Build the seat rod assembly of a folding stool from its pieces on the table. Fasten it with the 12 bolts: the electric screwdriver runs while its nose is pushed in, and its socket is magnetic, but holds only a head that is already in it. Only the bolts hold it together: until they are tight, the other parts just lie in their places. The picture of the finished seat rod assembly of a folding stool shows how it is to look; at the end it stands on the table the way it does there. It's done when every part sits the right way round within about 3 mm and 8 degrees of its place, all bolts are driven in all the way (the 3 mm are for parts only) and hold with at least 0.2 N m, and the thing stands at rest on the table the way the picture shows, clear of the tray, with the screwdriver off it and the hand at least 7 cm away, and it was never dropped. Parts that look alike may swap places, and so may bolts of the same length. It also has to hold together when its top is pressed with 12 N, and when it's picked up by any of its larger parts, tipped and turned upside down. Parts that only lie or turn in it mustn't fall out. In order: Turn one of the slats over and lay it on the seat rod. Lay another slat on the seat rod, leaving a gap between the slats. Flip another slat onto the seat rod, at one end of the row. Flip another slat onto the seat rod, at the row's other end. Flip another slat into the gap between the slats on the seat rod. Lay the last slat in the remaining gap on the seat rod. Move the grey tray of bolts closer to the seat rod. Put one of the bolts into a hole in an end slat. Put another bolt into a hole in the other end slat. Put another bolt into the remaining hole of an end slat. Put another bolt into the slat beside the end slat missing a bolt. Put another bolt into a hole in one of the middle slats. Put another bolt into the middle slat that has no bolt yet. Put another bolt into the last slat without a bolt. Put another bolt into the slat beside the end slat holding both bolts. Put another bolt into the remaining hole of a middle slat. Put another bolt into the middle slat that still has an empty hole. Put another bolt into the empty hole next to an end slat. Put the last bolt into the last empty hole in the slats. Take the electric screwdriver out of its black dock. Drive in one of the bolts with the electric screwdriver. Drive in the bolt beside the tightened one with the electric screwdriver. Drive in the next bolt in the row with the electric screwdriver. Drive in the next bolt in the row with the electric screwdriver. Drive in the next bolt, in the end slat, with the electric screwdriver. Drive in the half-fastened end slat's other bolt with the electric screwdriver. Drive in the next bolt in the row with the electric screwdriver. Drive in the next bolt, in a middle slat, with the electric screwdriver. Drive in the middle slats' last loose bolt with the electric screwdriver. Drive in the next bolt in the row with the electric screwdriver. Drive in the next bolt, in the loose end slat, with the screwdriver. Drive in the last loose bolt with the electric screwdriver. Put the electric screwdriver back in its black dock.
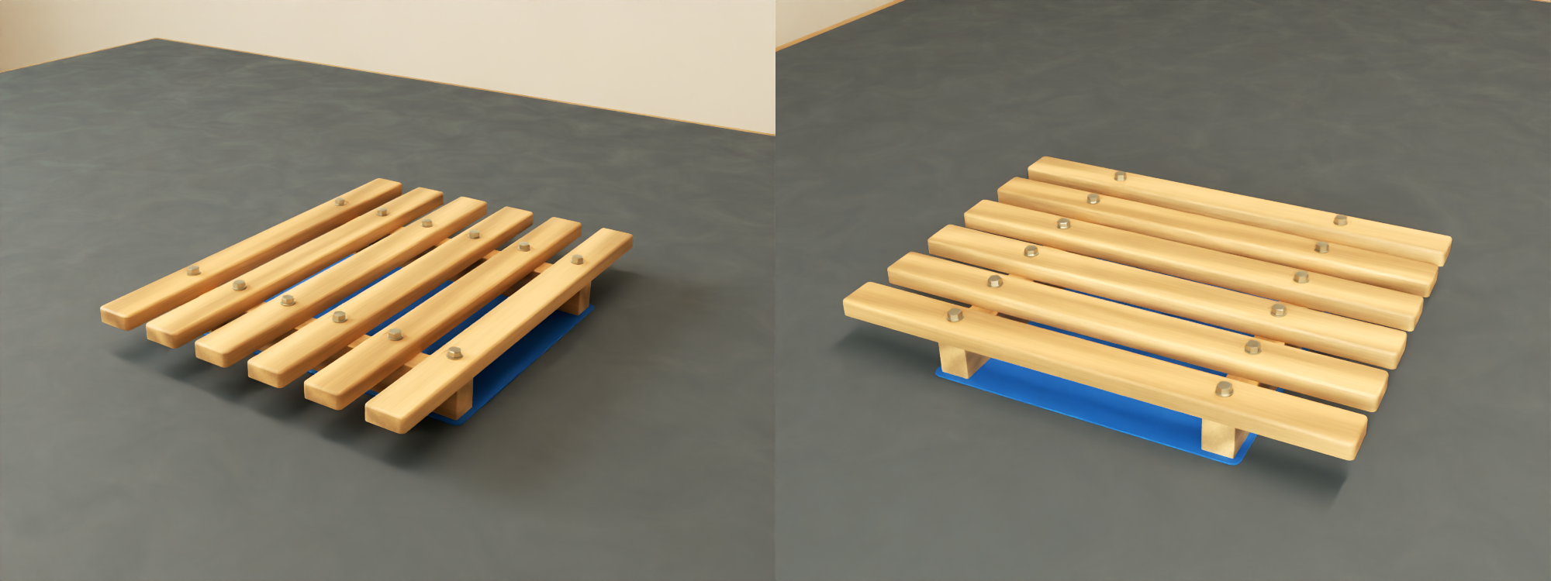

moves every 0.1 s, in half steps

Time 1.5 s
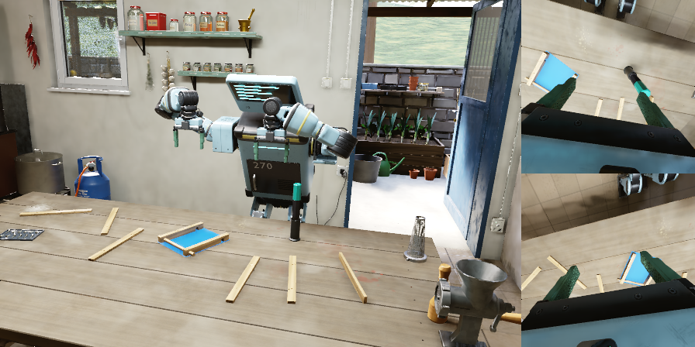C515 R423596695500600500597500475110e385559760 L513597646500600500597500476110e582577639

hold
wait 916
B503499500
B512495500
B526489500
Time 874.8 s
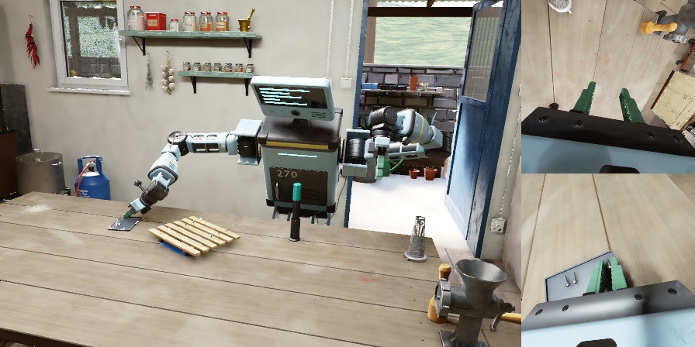C515 R354672675427564522529500596012e405598729 L605596587490591459478458412044e676575638

R499502492
R499502494
R499502496
R500504498
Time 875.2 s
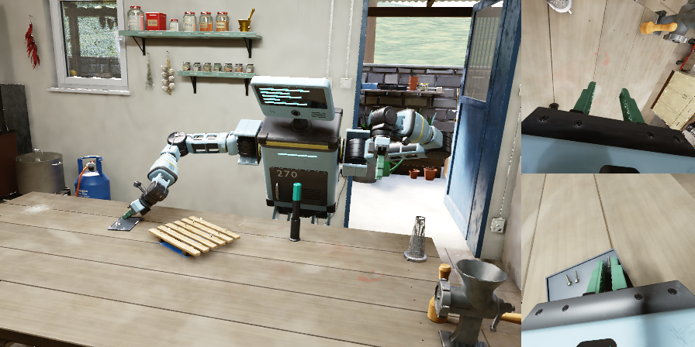C515 R354673674426564522529500596012e405599728 L605596587490591459478458412044e676575638

hold
hold
R502502500500500500488
hold
R500502500
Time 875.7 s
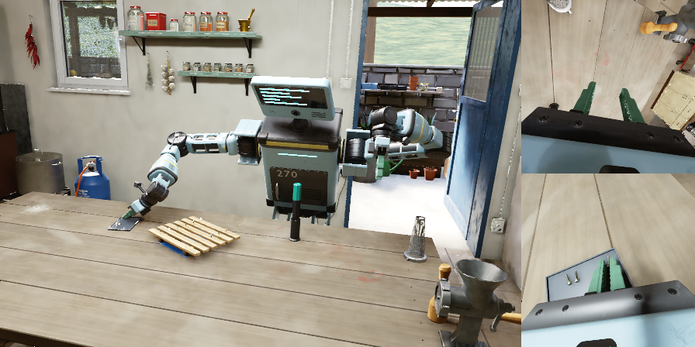C515 R354673673426564522529500596008e405599727 L605596587490591459478458412044e676575638

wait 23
R500500500
R500496500
R498486500
R498478500
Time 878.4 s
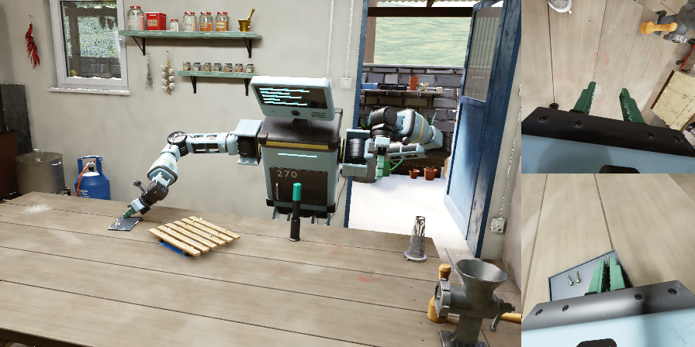C515 R354671673426564522529500596008e405599728 L605596587490591459478458412044e676575638

R504472497500500498500
R511468492499500496500
R524468484497500490500
R537470474494500485500
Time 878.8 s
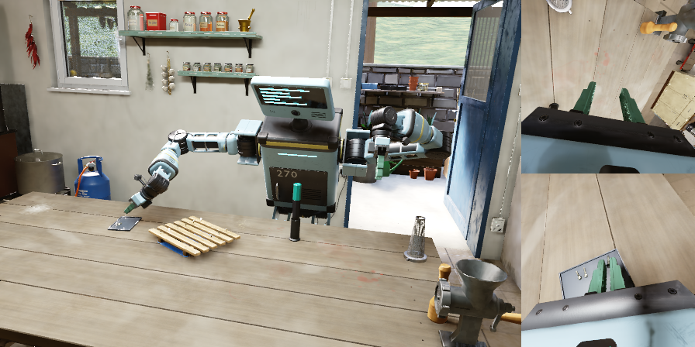C515 R358664671430569520528501596008e405597730 L605596587490591459478458412044e676575638

R551472464493500479500
R562476454490498473500
R573480447488498472500
R578484442487500468500
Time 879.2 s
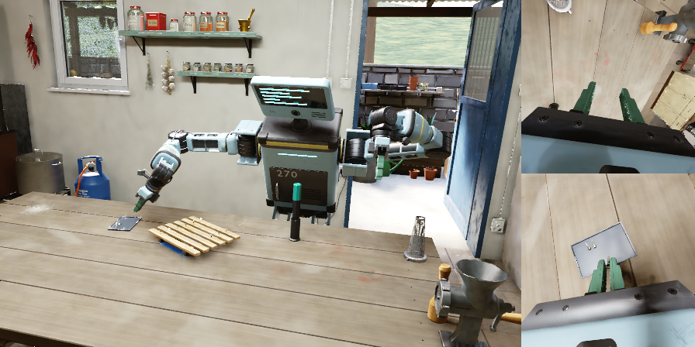C515 R373659660445583513528503596008e405596729 L605596587490591459478458412044e676575638

R582488441489500465500
R585488443487498466500
R584488441487498468500
R582490437487500468500
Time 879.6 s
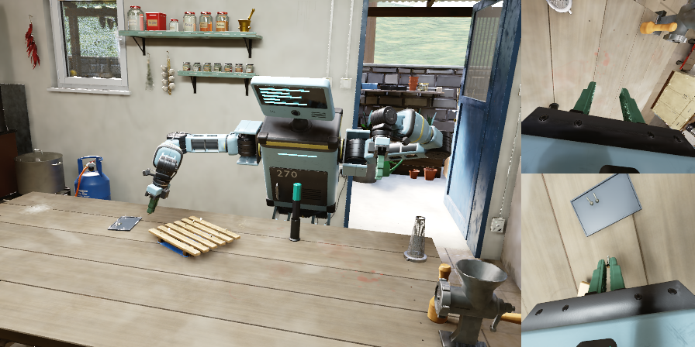C515 R391656647468595504528505596008e404597723 L605596587490591459478458412044e676575638

R582492437487500466500e498498462
R580492440487500466500
R580492440487498466500
R582496439487498466500
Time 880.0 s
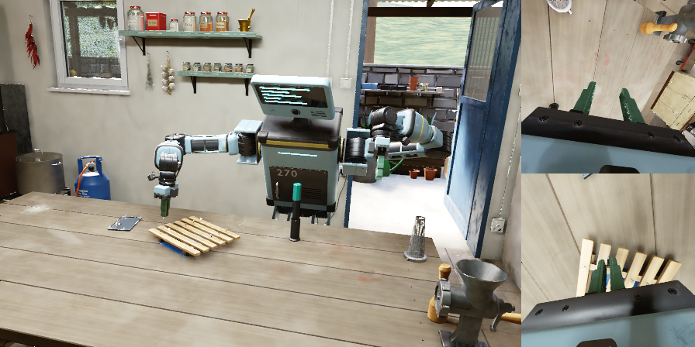C515 R409654633493600495529507595008e404597714 L605596587490591459478458412044e676574638

R582496439487500468500
R582496439487500468500e503504463
R584498439487498466500
R586500439487498466500
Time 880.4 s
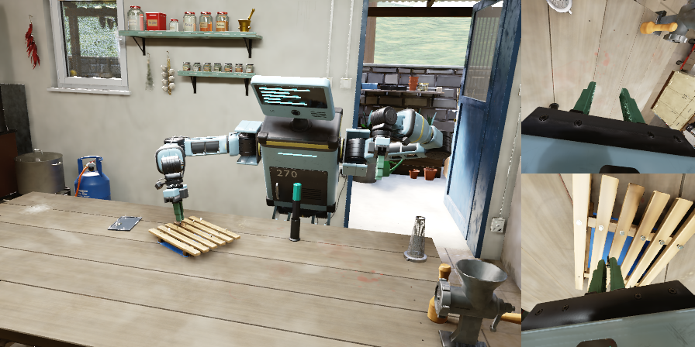C515 R428654620519597485530509595008e405599705 L605596587490591459478458412044e676575638

R582506439487500468500
R578508442485500470500
R568510452488500473500
R557510461491500477500e506512475
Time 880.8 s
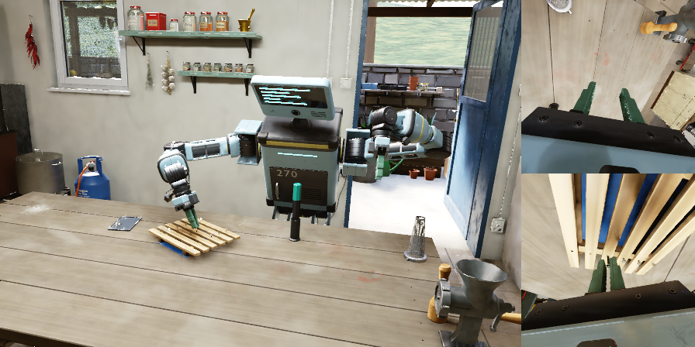C515 R444656608540589477532510594008e407604697 L605596587490591459478458412044e676575638

R540510472493500483500
R526510482494500489500
R511512490
R504510497
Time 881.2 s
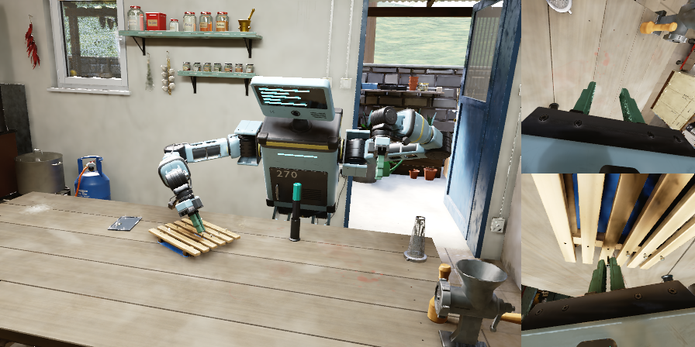C515 R449658604546585474533511594008e408606694 L605596587490591459478458412044e676575638

R500506500
hold
hold
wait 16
R500502500
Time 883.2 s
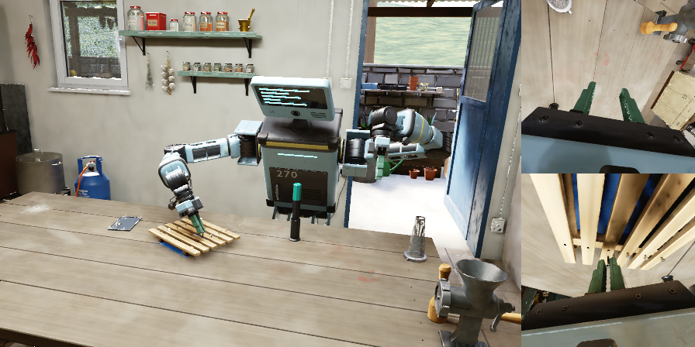C515 R449659604546585474533511594008e408606694 L605596587490591459478458412044e676575638

R500510500502504498500
R500514500504506497500
R500514502504504499500
R500512502502504500500
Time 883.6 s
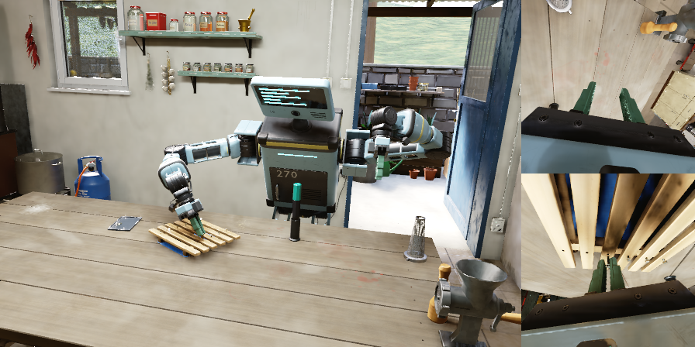C515 R449661605546585474536509593008e408607694 L605596587490591459478458412044e676575638

R500508500
R498504500
hold
R500502502
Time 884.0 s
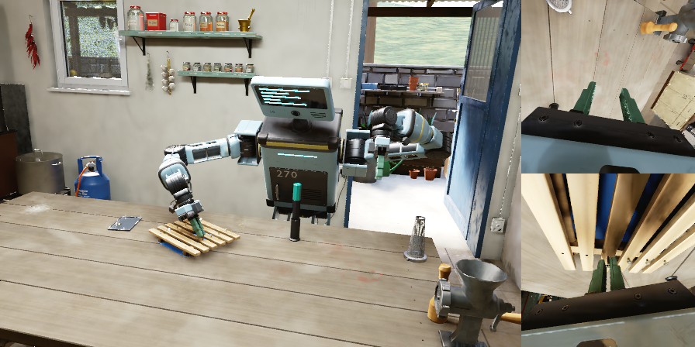C515 R449662605546585474537509593008e408607694 L605596587490591459478458412044e676575638

hold
hold
hold
hold
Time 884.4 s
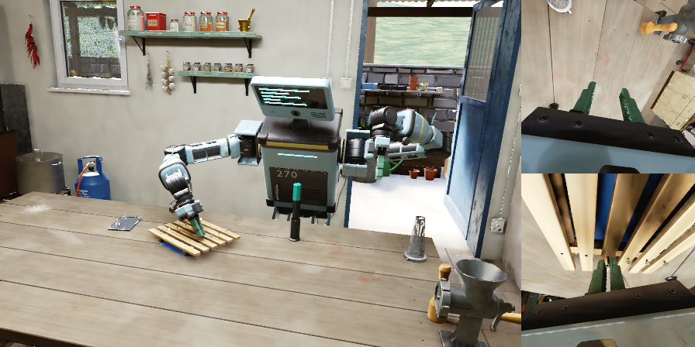C515 R449662605546585474537509593008e408607694 L605596587490591459478458412044e676575638

hold
hold
hold
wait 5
R500502500
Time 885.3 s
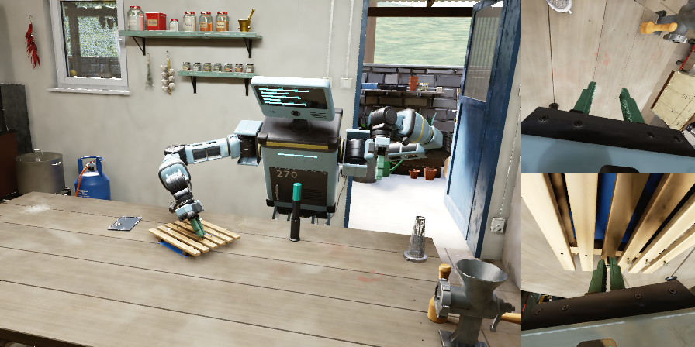C515 R449662605546585474537509593008e408607694 L605596587490591459478458412044e676575638

R500504500
R500506500
R500508500502500500514
R500506500502500500506
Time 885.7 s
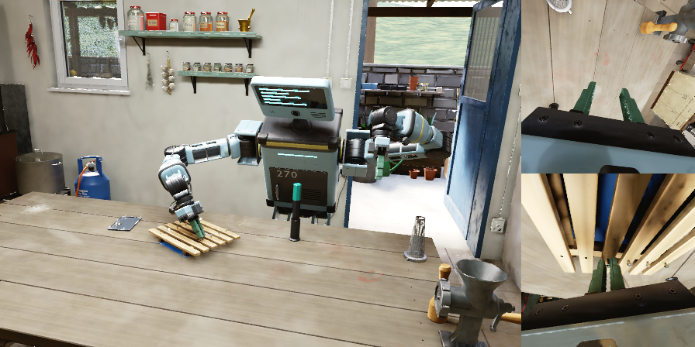C515 R449664605546585474537508593014e408607694 L605596587490591459478458412044e676575638

hold
hold
hold
hold
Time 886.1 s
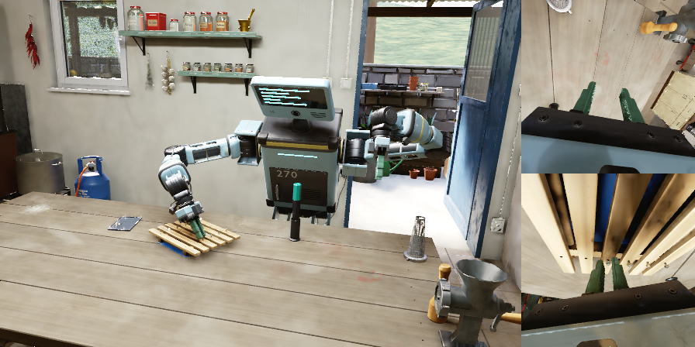C515 R449664605546585475537508593014e408608694 L605596587490591459478458412044e676575638

hold
hold
hold
hold
